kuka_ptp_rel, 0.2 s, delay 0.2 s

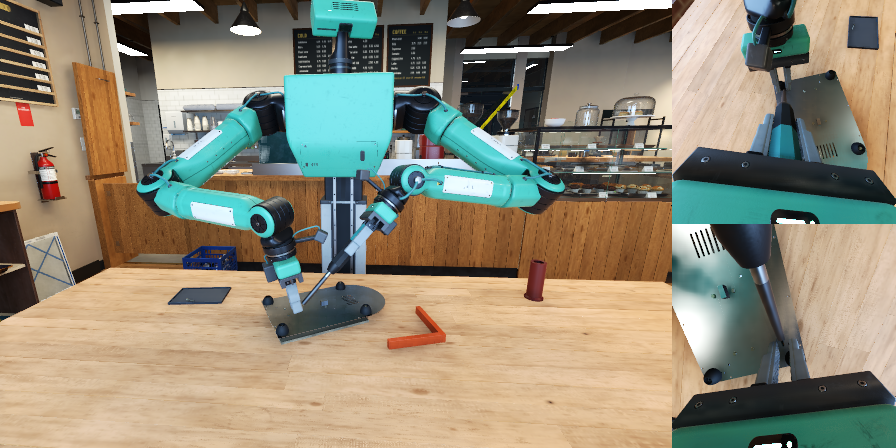R joints 52 31 -77 100 -115 80 131, 502 -69 82, -8 18 -98, 91 42 1, 14. L joints 39 46 -65 129 48 -54 -10, 447 49 197, 29 -64 -72, -96 -18 -22, 28. Torso joints 725. Base. Camera 1146 82 431, -97 -9 -24, -9 100 -1

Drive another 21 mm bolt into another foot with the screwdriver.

R: PTP_REL {A1 0.61, A2 2.50, A3 -1.57, A4 1.84, A5 0.07, A6 -1.13, A7 -11.16}
R: GRIP(29.0)
L: PTP_REL {A1 0.27, A2 1.28, A3 0.47, A4 1.00, A5 1.04, A6 0.01, A7 -0.12}
L: GRIP(0.0)
